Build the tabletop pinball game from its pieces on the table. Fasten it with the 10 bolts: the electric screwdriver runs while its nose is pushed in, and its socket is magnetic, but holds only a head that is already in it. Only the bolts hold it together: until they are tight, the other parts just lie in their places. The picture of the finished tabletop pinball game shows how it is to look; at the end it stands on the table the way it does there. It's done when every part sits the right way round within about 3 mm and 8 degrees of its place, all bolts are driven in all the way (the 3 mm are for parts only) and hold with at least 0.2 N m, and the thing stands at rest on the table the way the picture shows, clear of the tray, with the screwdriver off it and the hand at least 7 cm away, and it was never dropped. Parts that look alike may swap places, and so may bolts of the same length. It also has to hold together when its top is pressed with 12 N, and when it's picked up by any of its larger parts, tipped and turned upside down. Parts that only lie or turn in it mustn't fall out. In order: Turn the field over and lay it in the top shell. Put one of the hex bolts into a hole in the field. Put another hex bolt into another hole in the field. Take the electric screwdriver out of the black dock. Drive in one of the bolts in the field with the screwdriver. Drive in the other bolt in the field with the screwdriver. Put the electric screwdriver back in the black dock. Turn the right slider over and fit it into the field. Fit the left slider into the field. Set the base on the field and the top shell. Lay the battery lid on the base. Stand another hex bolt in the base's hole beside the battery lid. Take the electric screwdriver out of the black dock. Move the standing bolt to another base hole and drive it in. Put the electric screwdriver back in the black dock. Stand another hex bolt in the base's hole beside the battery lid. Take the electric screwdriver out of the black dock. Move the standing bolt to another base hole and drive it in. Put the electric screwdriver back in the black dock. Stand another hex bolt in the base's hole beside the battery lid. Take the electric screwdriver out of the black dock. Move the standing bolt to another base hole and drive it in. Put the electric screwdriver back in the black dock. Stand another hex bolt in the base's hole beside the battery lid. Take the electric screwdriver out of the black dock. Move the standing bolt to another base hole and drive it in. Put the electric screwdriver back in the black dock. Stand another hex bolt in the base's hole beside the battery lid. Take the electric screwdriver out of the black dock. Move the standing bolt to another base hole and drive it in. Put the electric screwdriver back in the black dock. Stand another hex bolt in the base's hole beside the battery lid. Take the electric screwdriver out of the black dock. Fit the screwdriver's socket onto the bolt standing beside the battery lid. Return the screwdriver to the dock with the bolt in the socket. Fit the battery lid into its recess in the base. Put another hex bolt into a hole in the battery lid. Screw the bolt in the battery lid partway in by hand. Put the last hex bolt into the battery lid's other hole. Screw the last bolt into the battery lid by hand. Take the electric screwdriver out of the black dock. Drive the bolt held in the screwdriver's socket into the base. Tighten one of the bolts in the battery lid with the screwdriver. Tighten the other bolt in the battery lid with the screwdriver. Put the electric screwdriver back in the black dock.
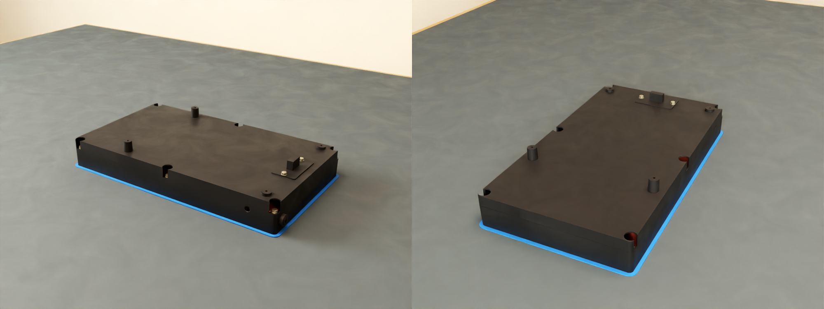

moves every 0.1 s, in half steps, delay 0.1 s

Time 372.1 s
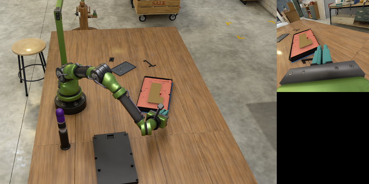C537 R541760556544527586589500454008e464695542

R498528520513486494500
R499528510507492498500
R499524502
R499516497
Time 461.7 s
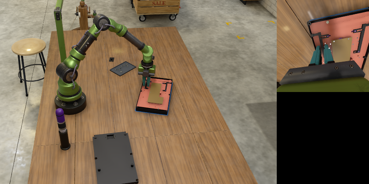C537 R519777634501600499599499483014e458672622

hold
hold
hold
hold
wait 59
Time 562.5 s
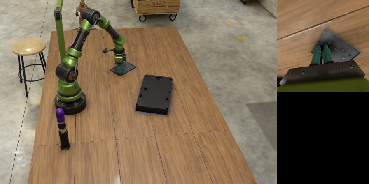C537 R477781674500600500500500600011e444668631

hold
hold
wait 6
R500502500500500500489
hold
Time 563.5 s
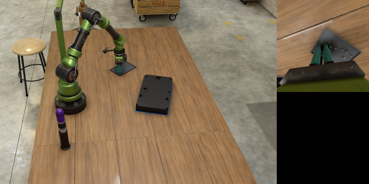C537 R477781674500600500500500600011e445668631

hold
hold
hold
hold
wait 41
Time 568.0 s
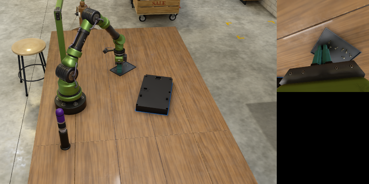C537 R477781674500600500500500600006e445668631

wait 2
R501496498
R501482498500498500500
R504464495501490504500
R508450488500478513500
R515446480498468520500
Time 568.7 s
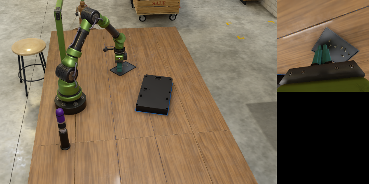C537 R478778673499600500497500600006e444666628

R519446475496458526500
R523452469493452529500
R525462468489450528500
R526472466487450527500
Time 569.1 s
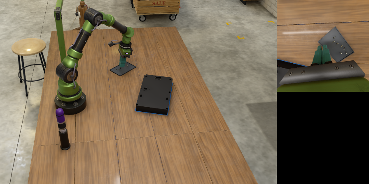C537 R482766668482598494467500594006e450666623

R527482462485450527500
R525488462484450524500
R525490462480450523500
R525492462479450520500
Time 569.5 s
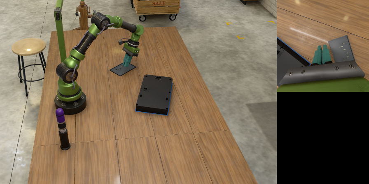C537 R488761660469591474435500576006e458673625

R529494461477450518500
R531496462474450517500
R533496464472450514500
R535494465471448512500
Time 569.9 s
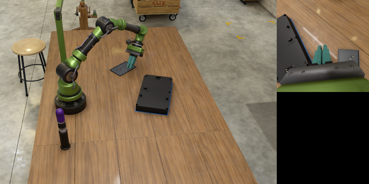C537 R494759652472580447411499546006e462681631

R536494466472448508500
R537496464471450505500
R537496464470450503500
R538498466469450498500
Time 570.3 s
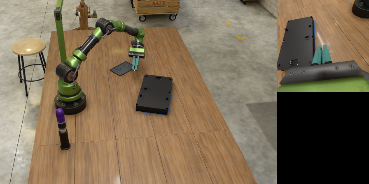C537 R502758644492564424400499509006e460685637

R540498467470450496500
R540500469472452495500
R539502471473452491500
R537502476476454490500
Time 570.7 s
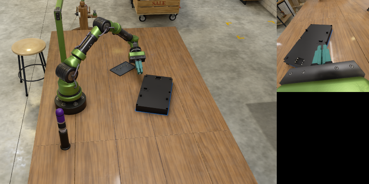C537 R511758636524545414404499472006e456684640

R534504479478458489500
R528508484482466490500
R519518487488474492500
R511524493492484493500
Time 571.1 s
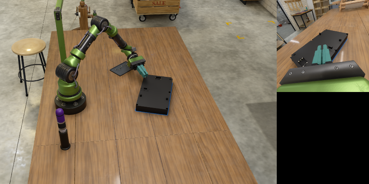C537 R518759632554528420417499444006e454683641

R503524497
R500518500
R500510500
hold
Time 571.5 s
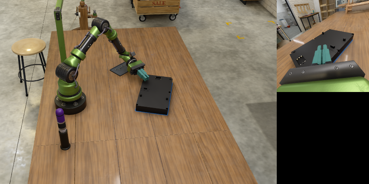C537 R520764631560523423421499438006e455686643

hold
hold
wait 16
R500504500
R500510500
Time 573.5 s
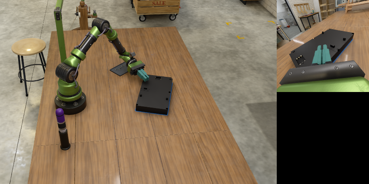C537 R520764631560523423421500438006e455687643

R501514498
R501516498500498500500
R500512500
R500506500
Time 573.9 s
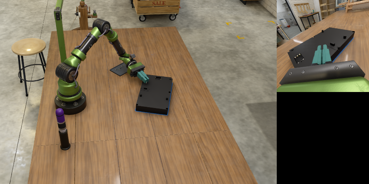C537 R520767630561523424422500438006e456688644

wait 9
R499502502
hold
R501502503
hold
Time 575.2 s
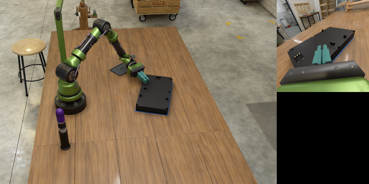C537 R520768631561523424422500438006e456689644

R500502500
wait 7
R500502500500500500514
hold
hold
hold
hold
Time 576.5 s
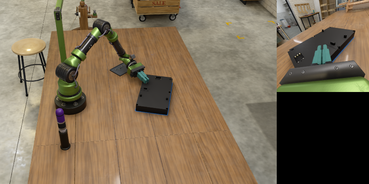C537 R520768631561523424422500438006e456689645

hold
R500500500503500503500
R501498498517496514500
R503496499531492527500
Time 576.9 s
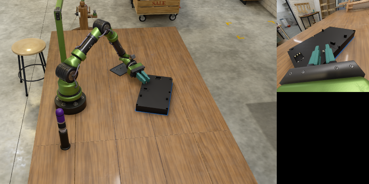C537 R520768631561524424422500438020e456689644

R502498501538490533500
R497502503539490536500
R497504503539490536500
R497504503537490535500
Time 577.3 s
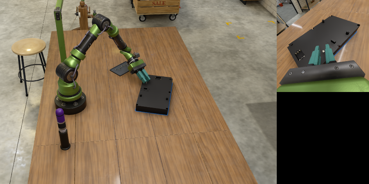C537 R520768631556556438427499432020e457675629

R496504505537490535500
R494504504535490535500
R495506503534490536500e513484428
R495506503534490536500
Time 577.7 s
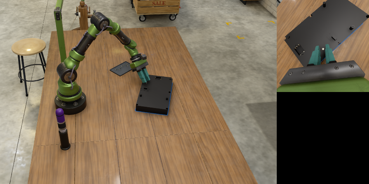C537 R519769632541583461432499426020e457667613

R494504504533490536500
R494504506530490537500
R494506504530490537500
R495504503531490535500
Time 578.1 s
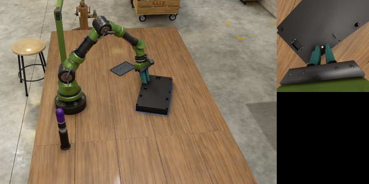C537 R518770633518597486438500421020e462667599

R497502503520492523500
hold
hold
hold
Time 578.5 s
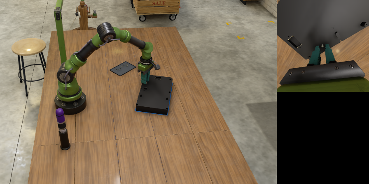C537 R517771634501600501443501418020e467670592

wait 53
R500500500500500500480
hold
hold
hold
hold
hold
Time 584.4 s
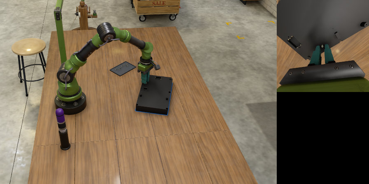C537 R517771634501600500443501418009e467670592

hold
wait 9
R501494498
R499482497
R496474492
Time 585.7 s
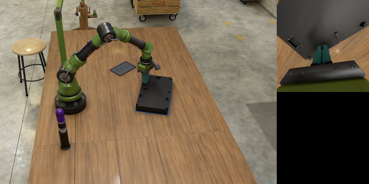C537 R517770633501600500443501418006e466670592

R487480477
R478490463
R477494461
R478498463
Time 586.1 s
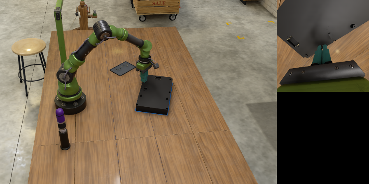C537 R514766629501600500443501418006e462666589

R479504466
R483510474499500502500
R492514485
R497516495
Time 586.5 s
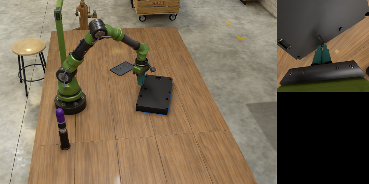C537 R510767622501600500443501418006e458664586

R498510499
hold
hold
hold
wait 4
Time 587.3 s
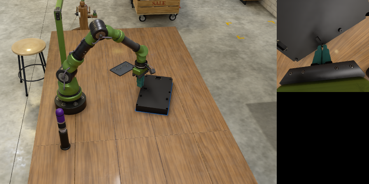C537 R510769621500600500443500418006e459664586

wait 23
R502504501
R503508499
R501510498
R498510499
hold
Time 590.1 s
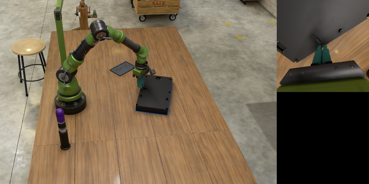C537 R510770621500600500443500418006e459665586

hold
hold
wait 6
R500502500
hold
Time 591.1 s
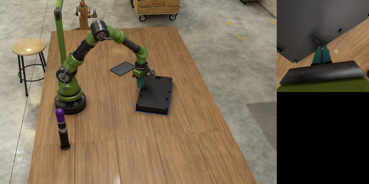C537 R510771621500600500443500418006e460665586

R500504500
R500504500
R499504502
hold
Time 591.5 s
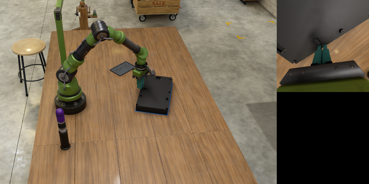C537 R510772621500600500443500418006e460665586

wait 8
R500500500500500500515
R500500500500500500507
hold
hold
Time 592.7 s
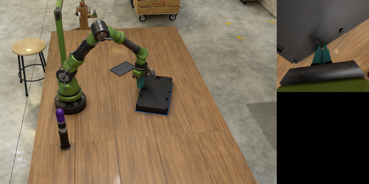C537 R510772621500600500443500418006e460665586

hold
hold
R500498500
R500494500
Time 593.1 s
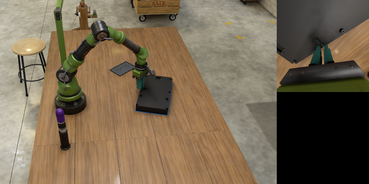C537 R510772621500600500443500418013e460665586

R500490500500500500505
R500484500
R500482500
R501482498
